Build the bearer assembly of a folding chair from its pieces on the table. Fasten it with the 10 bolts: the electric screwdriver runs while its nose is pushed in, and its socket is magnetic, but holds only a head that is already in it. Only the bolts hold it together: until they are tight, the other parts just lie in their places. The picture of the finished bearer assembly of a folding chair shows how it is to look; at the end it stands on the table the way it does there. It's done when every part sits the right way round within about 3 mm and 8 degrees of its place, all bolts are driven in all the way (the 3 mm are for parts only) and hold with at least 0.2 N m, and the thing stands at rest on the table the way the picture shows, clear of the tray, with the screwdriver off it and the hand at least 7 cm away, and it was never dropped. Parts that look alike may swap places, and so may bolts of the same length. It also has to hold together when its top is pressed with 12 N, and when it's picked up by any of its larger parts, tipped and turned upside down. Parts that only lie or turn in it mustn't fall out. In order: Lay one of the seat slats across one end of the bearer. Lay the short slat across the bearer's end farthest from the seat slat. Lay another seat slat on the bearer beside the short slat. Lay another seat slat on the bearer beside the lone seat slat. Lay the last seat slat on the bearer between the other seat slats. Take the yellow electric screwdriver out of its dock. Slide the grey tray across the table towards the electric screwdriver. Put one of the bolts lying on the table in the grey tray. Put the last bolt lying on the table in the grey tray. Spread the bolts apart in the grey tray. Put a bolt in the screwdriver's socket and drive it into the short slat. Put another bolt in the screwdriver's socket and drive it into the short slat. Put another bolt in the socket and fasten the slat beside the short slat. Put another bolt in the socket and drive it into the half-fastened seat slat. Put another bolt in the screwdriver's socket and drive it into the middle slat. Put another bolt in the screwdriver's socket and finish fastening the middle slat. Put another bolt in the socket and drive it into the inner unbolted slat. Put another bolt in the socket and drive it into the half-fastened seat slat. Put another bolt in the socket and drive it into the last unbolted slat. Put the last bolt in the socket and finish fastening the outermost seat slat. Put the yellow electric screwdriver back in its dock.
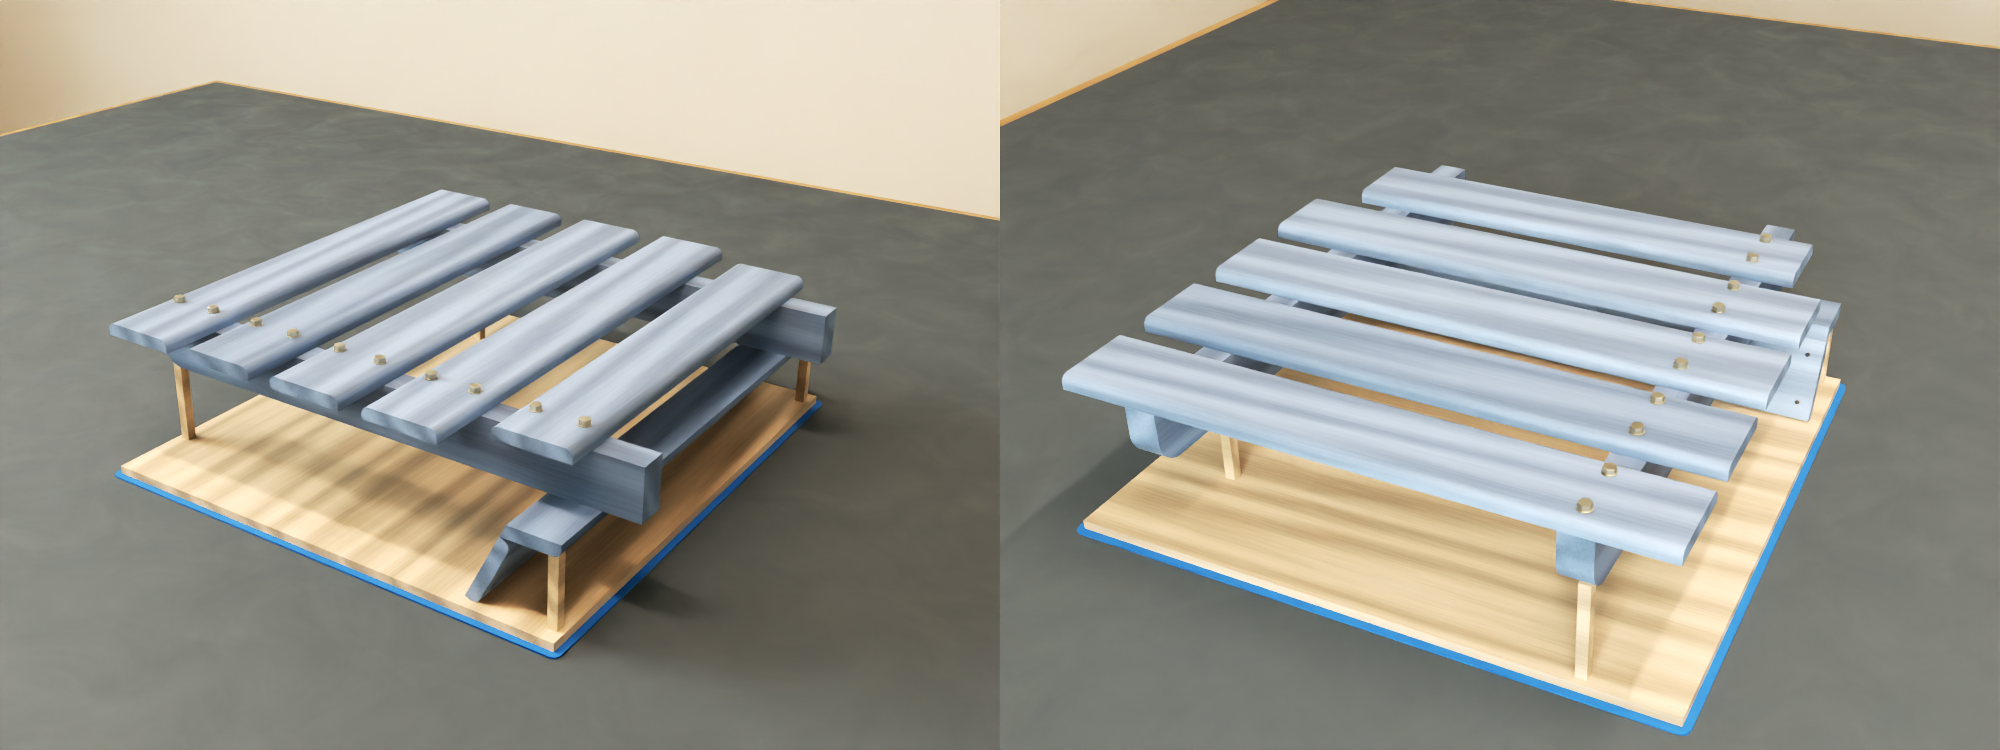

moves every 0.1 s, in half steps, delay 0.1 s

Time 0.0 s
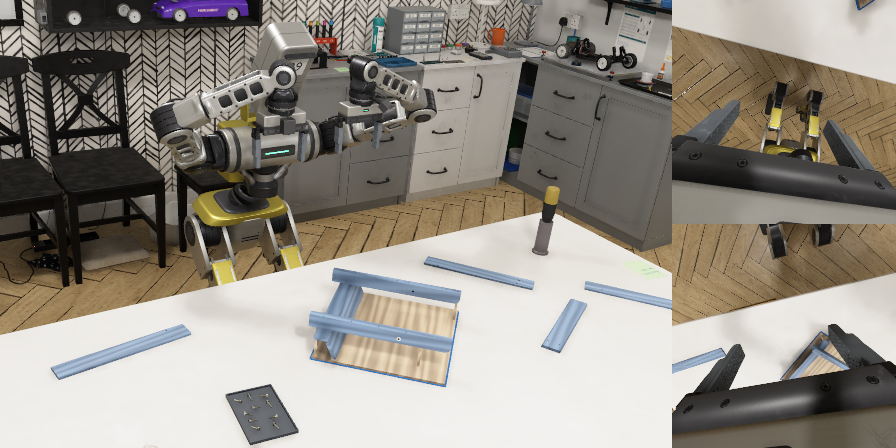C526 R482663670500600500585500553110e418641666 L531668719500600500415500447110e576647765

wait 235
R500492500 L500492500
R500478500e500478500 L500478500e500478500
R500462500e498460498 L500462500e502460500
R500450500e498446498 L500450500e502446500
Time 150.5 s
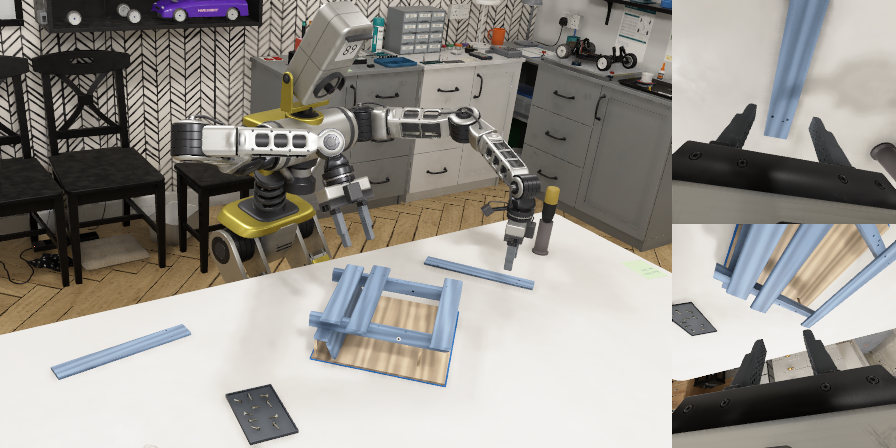C526 R531677599536584459582492557049e439633615 L637725679500600500535500594070e606651742

L500532500500500500496
L500538500
L500536500
L500532500
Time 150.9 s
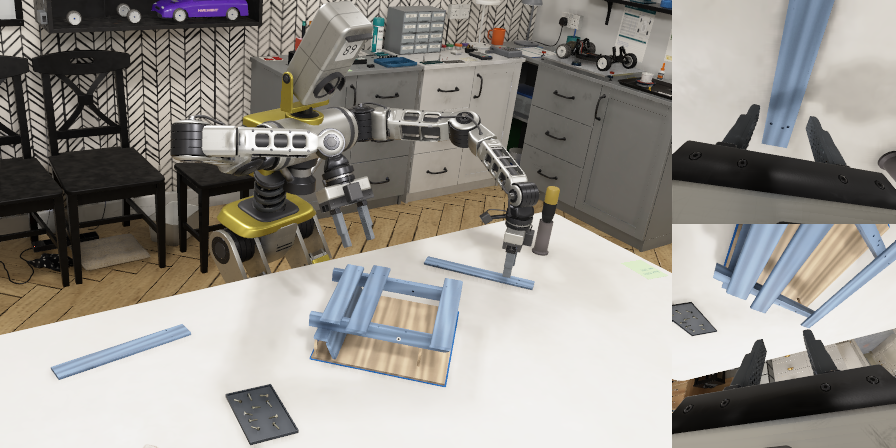C526 R531677599536584459582492557049e439633615 L637732679500600500535500594062e606654741

L500526498500500500497
L500520500500500500507
L500514500
L500510500
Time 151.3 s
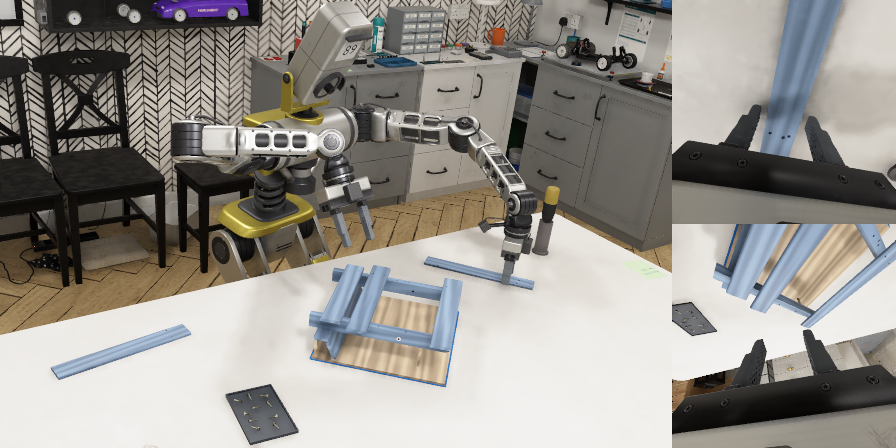C526 R531677599536584459582492557049e439633615 L637736679500600500535500594059e606658740

L500508500
hold
hold
hold
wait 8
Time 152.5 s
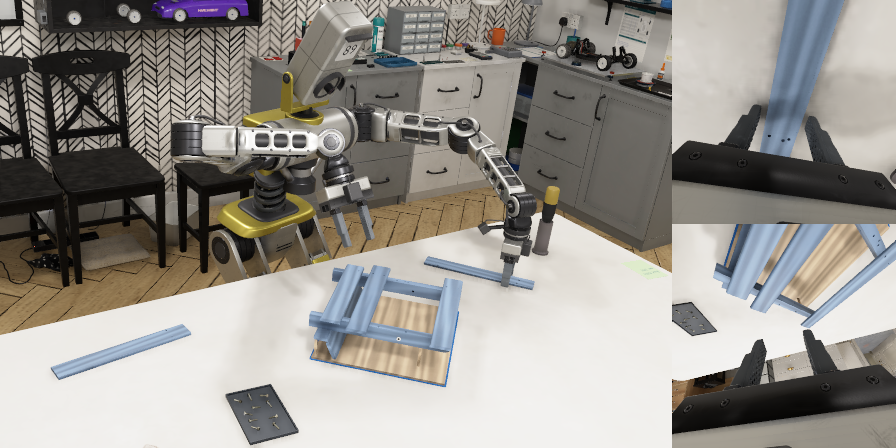C526 R531677599536584459582492557049e439633615 L637738679500600500535500594059e606658740

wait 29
R502498502 L500500500500500500460
R508496510504496496500 L500500500500500500460
R515492519508492494505 L500496500500500500490
R519490525512490492500 L500480500500500500490
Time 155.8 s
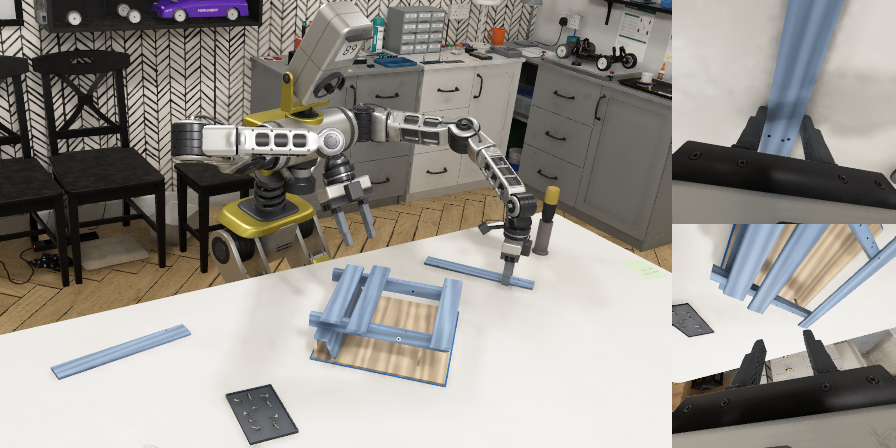C526 R532677600538584462581490558050e439633615 L637738679500600500535500594043e606658740

R523486531514488487500 L498462500498498502490
R527482539515488485500 L490452496496494506500
R532478543517486483500 L478446491497484516500
R538476547519484481500 L457438484493470532500
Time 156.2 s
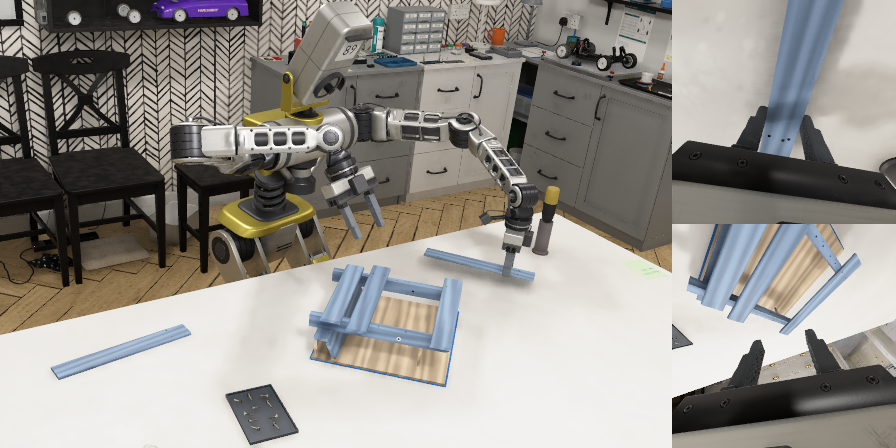C526 R537673607548584474574477563054e439634615 L635730679497600498532503595043e606655741

R540474547521482479505 L439430476490458544500
R540472551521482477500e502504498 L427426471492452554500
R538472551519482475500 L423426469496450562500
R538472551519482475500 L421426467501450568500
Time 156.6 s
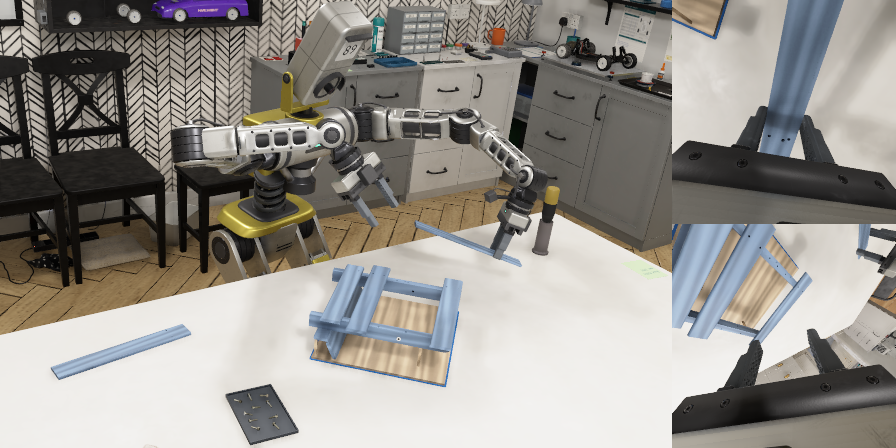C526 R546668618563577493561456567059e440635614 L622715674466593487498513599043e606653743

R538472551519482477500 L421428469507452570500
R538470551517484475500 L421426469511456570500
R536472549517484475500 L421422471515460571500
R534472547517484475505 L423422471519466573500e502510502
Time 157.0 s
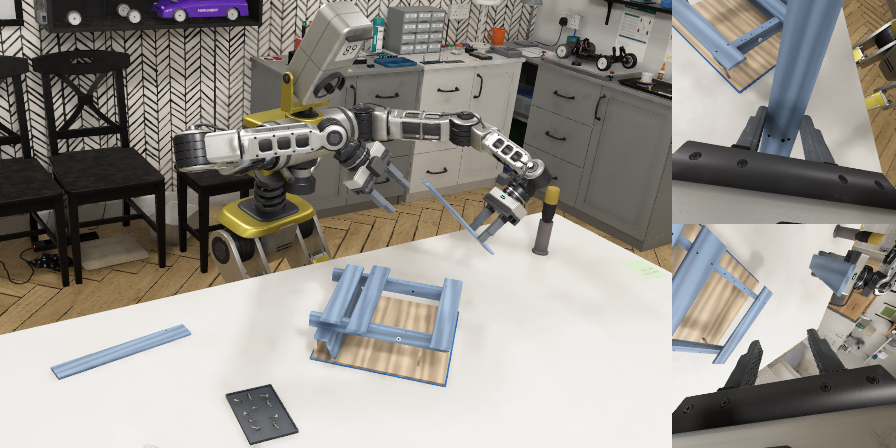C526 R554662628576564511543438566059e441637613 L605699667431568473461497592043e607655743

R534472545515486475503 L427422471523472575500
R532476541513488477500 L429420471525476577500
R527480535513490479504 L429420471527482577500
R523480527509490482500 L433418473529488577500
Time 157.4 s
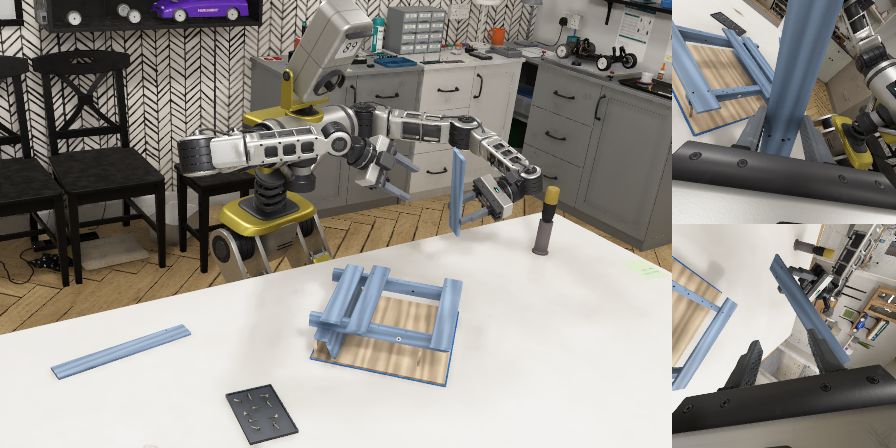C526 R561656637583549525525426562059e444639611 L589682661411528465456457579043e607658744

R517484523507492486500 L435420472529494577500
R513488520506494490500 L441426476527500571500
R511490518506496492500 L449436480524504563500
R508492512504498492500 L461450485518506549500e498512494
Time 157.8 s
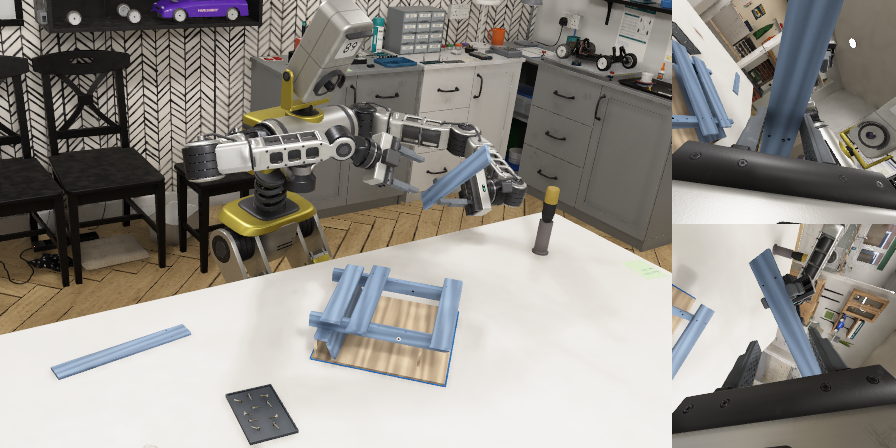C526 R564653642586539532514421559063e447641610 L576666655408486464486425565043e607663744

R506496508504498494500e504502502 L472464491511504536500
R504496506 L482476493507504522500
R504496506502498498500 L488484496505504514500
R502498504 L492492498502502508500
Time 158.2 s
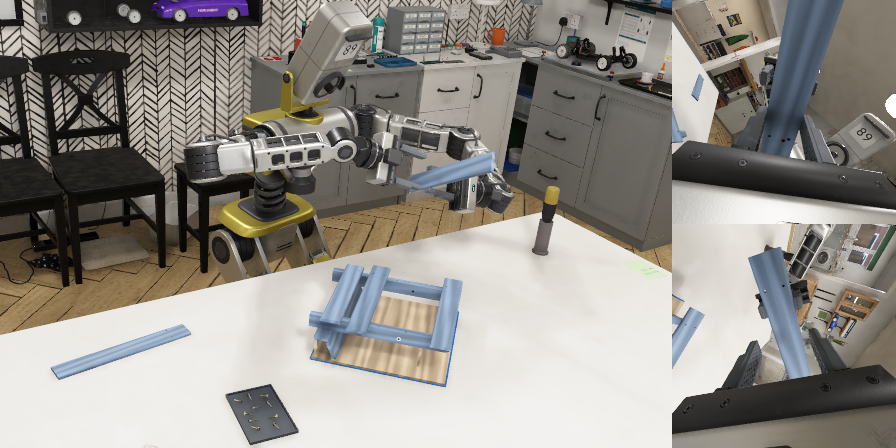C526 R566652644587536534511419557063e448642610 L571659653412469465506419559043e607666743

R502500502500500498500 L496496500502500504500
L498498500500500502500
hold
hold
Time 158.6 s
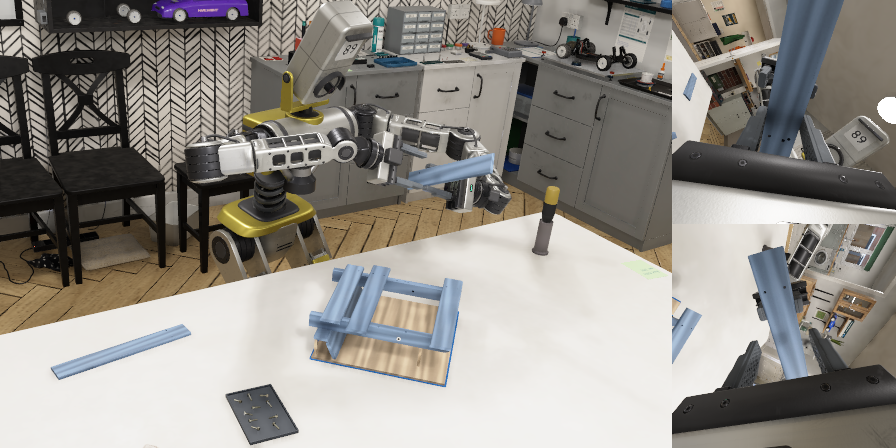C526 R566652644587534534510419557063e448642610 L570658653413465466510419557043e607666743

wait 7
R506502504500500500497
R518506507
R528510511500500500496
R531512513
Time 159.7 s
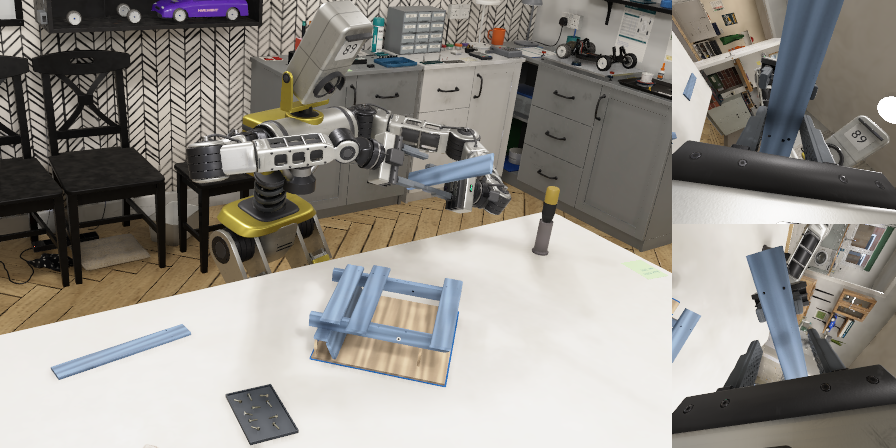C526 R568652645587535534510419557060e450641610 L570658653413465466510419558043e606666742

R526510511
R520508507
R514506505
R510504504
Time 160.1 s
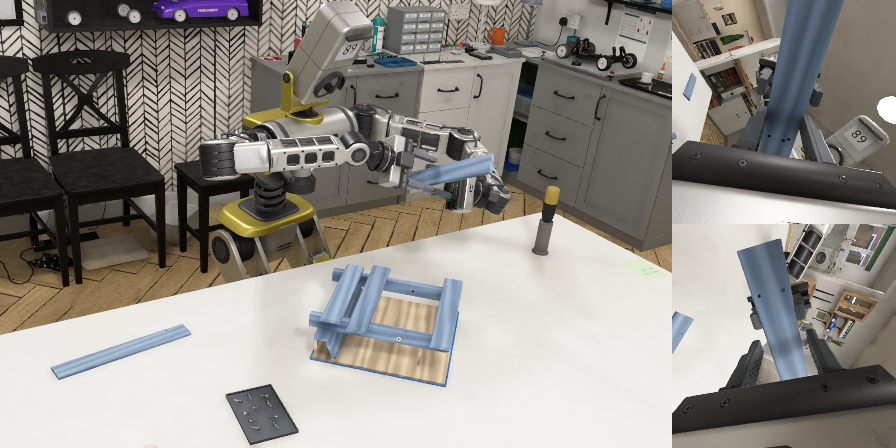C526 R573654647587535534510419557057e456640610 L570658653413465466510419558043e606666742

R506502504
hold
hold
hold
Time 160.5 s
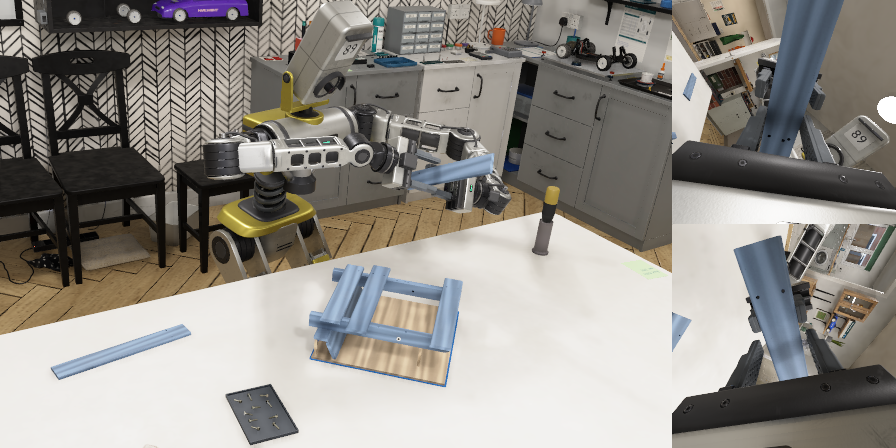C526 R575655648587534534510419557057e457639610 L570658653413465466510419558043e606666742

R500500500500500500460
R500500500500500500460
R500500500500500500460
R500500500500500500490
R500500500500500500490
R500500500500500500490
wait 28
L500500500500500500515
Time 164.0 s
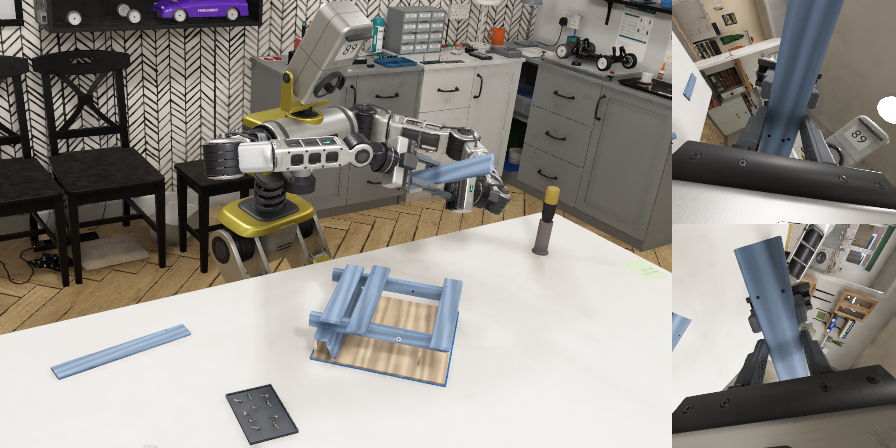C526 R575655648587534534510419557043e457639610 L570658653413465466510419558043e606666742

hold
hold
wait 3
L502500500
L506502502
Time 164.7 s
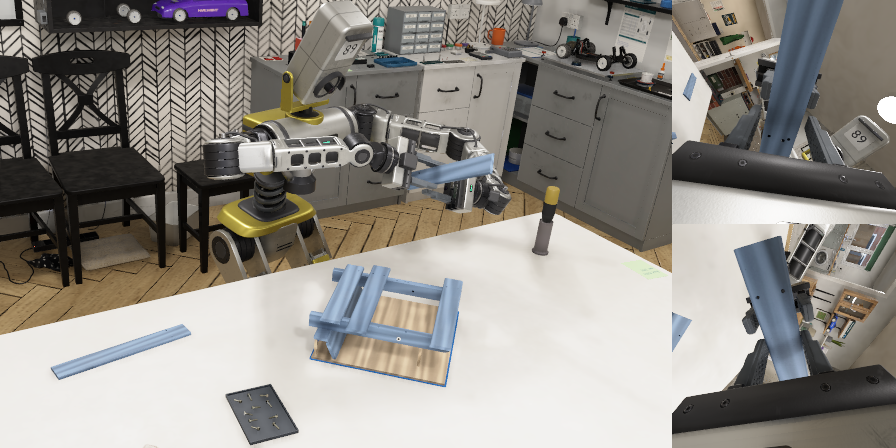C526 R575655648587535534510419557043e457639610 L570658653413465466510419558058e606666742

R500498500 L510504504
R500488498502500502500 L518508507
R500480492504504506500 L524510511
R501502478509510516500 L535514513
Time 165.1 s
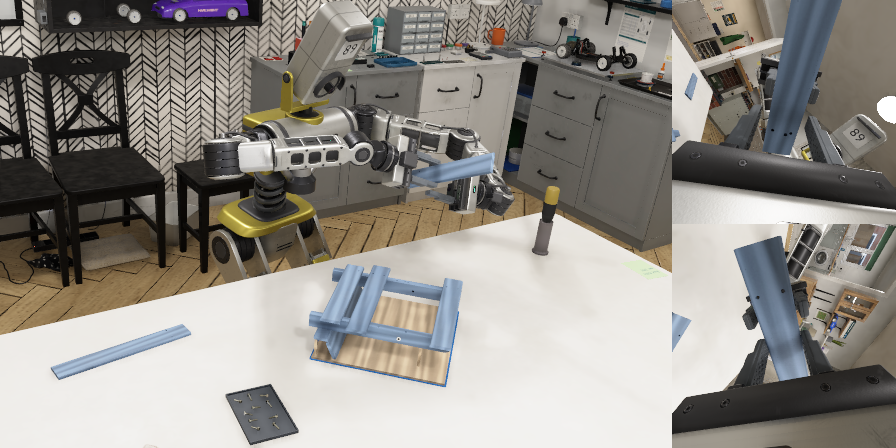C526 R575653648587535534511418556043e457639610 L573659654413465466510419558058e607667743

R503534464515518527500 L541516516
R504566454520526539500e512478510 L547518516
R502582448520532545500 L545516518
R500590444518536553500 L531496515500498494500
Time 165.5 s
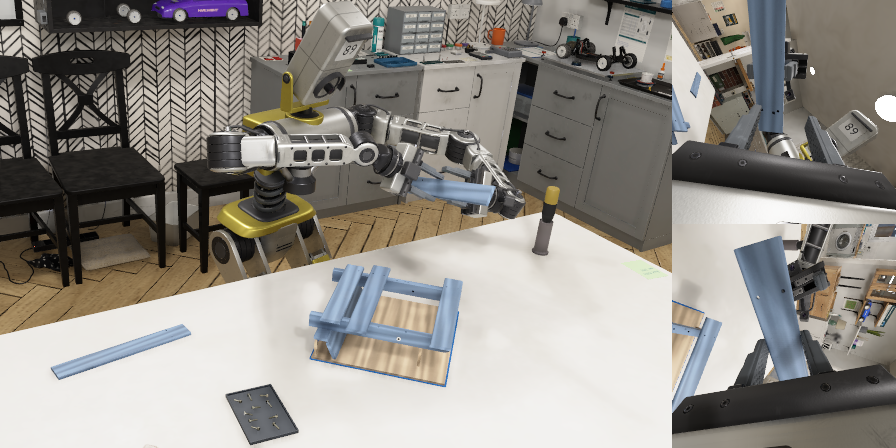C526 R575662640582551527537418543043e459636611 L582663658413465466510419558058e607668744

R498594442516538557500e551468516 L514474509499498486500
R496594442512542564500 L511478514499494472500
R492594442509546568500 L515496519498490456500
R492594442505548572500 L521512525498490446500
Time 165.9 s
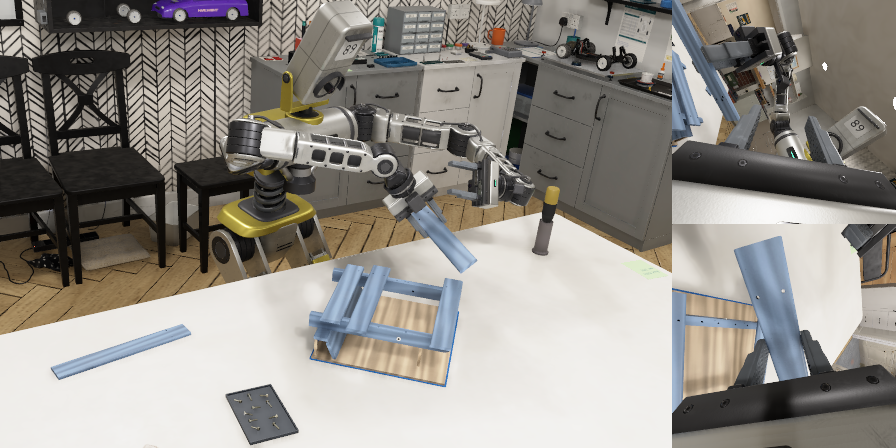C526 R575682627558580513578440517043e469630615 L585660661410478463495419558058e607664746

R490594442503550572500 L525518527498490440500
R490586452499544566500 L527524529498490436500
R491576464496536556500 L527524529496492434500
R493558478497524538500e571550523 L527524529496496434500
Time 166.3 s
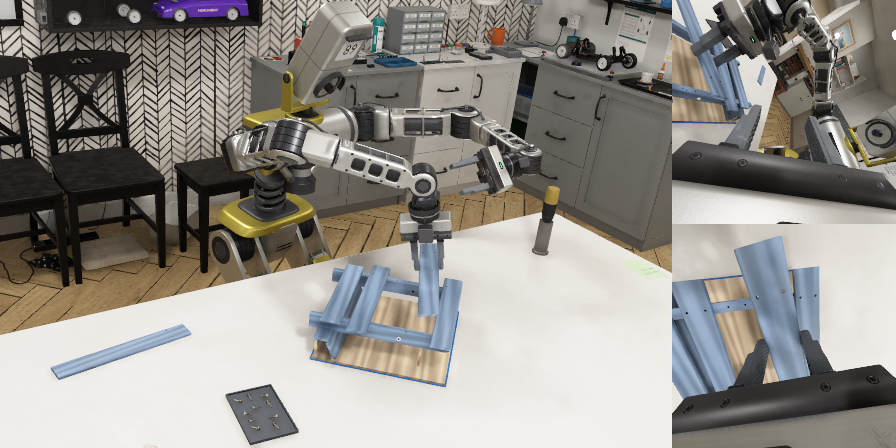C526 R573701616514599502598486485043e492631622 L591664666412518456457431558058e608654755

R496546488499514520500 L531524529493498432500e492450540
R498532494498506508500 L531522531493502432500
R498520498 L533520531491504430500
R500512500 L535522531491508428500
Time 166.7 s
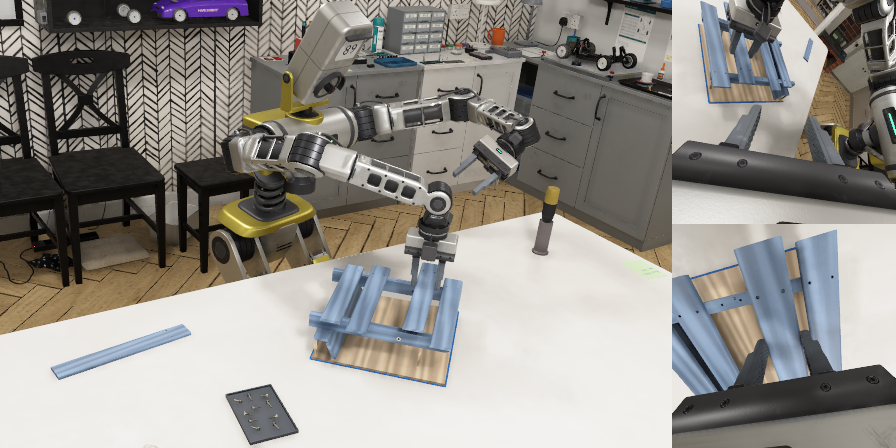C526 R572710614500600500597500476043e502639625 L596668672428551454432458560058e607644763

R500508500500498500500 L535518531491514426500
L535518531493518426500
L537516531495522424500
L537516533499526424500
